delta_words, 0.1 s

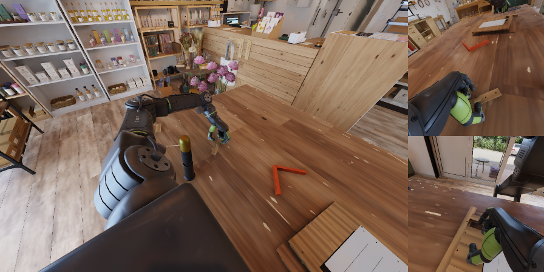R 445 468 -114, 23 88 -41, -88 1 -47, 32, tips 15 15 109, 16 79 109, 6 43 74, -10 41 66, -21 40 59. L 68 515 473, -12 93 -34, -94 0 35, 18, tips 17 -24 106, 17 -70 108, 6 -44 74, -10 -40 66, -21 -39 60. Base. Head 55 45. Camera 537, 0 70 71, 100 0 0

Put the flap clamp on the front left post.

R close 1t500499500i500500500m500500500r500500500l500500500 L down 18 close 1t501500500i500501500m500500500r500500500l500500500 B500500500 E499500
